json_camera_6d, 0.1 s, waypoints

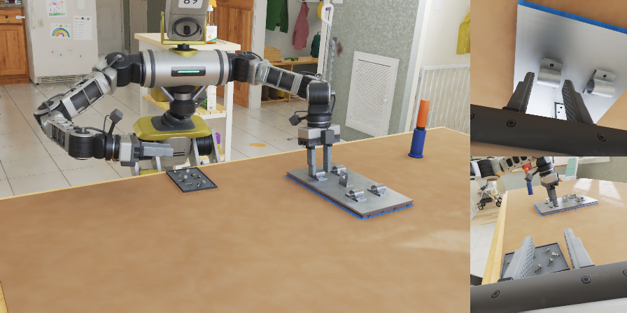R -174 -16 1264, 96 6 28, 26 22 -94, 44. L 234 35 1367, 5 98 20, 86 -14 50, 41. Base. Camera 1285, 4 -94 -34
{"right": {"position": [-0.174, -0.016, 1.264], "rotation": [0.114, -0.973, -0.198, 0.257, 0.222, -0.941], "gripper": 0.044}, "left": {"position": [0.234, 0.035, 1.367], "rotation": [-0.514, -0.150, 0.844, 0.856, -0.145, 0.496], "gripper": 0.041}, "base": [0.000, 0.000, 0.000]}

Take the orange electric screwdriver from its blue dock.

{"right": {"position": [-0.174, -0.016, 1.264], "rotation": [0.115, -0.973, -0.199, 0.250, 0.222, -0.942], "gripper": 0.044}, "left": {"position": [0.243, 0.000, 1.367], "rotation": [-0.516, -0.148, 0.844, 0.856, -0.139, 0.499], "gripper": 0.052}, "base": [0.000, 0.000, 0.000]}
